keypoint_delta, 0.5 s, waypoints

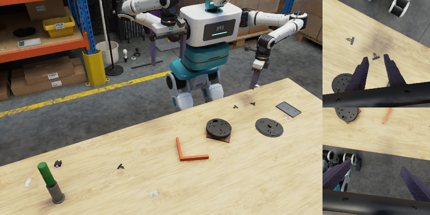R 30 563 987, 0 100 0, -91 0 -42, 128. L 511 805 1135, 0 100 0, 52 0 85, 39. Base. Camera 927, 0 65 76, 100 0 0

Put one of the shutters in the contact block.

R500500500 L534605474492499505513500495
